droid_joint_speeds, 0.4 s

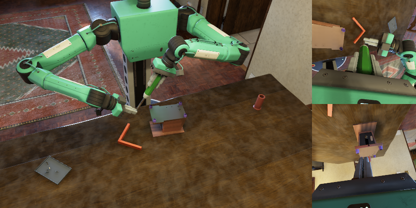R joints 59 71 -68 120 -63 50 -54, 482 -206 197, 7 78 -62, -100 9 0, 2. L joints 87 16 -69 103 95 -81 -98, 492 -109 349, -5 -49 -87, -8 -86 50, 29. Torso joints 615. Camera 1303 -425 1096, -65 27 -71, 36 93 2

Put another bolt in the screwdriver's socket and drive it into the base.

[0.00, 0.00, 0.00, 0.00, 0.00, 0.00, 0.00, 1.00, -0.02, -0.01, -0.02, 0.01, -0.03, 0.02, 0.00, 0.99, 0.000]
